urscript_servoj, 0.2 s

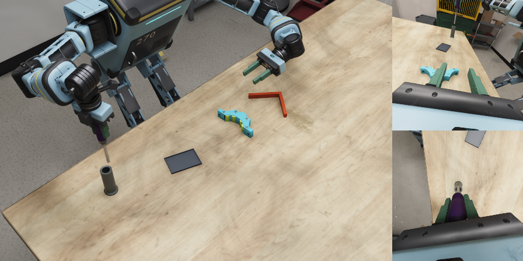R joints 124 72 -69 85 94 -115 90, 476 -509 267, -2 9 -100, 97 26 0, 29. L joints 82 42 -51 88 131 -70 105, 523 111 151, -18 -95 -27, -98 18 0, 50. Torso joints 355. Base. Camera 1423 -960 1251, -54 47 -70, 68 73 -4
servoj([2.1693, 1.2581, -1.1962, 1.4857, 1.6487, -2.0044, 1.5727]) # right
rq_move(187) # right
servoj([1.4293, 0.7280, -0.8848, 1.5272, 2.2878, -1.2294, 1.8410]) # left
rq_move(138) # left
set_torso([0.355])
set_base([0.000, 0.000, 0.0000])

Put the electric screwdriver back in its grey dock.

servoj([2.1185, 1.2850, -1.2055, 1.4875, 1.6270, -1.9501, 1.5342]) # right
rq_move(255) # right
servoj([1.4290, 0.7278, -0.8849, 1.5266, 2.2878, -1.2298, 1.8397]) # left
set_base([0.000, 0.000, -0.0002])
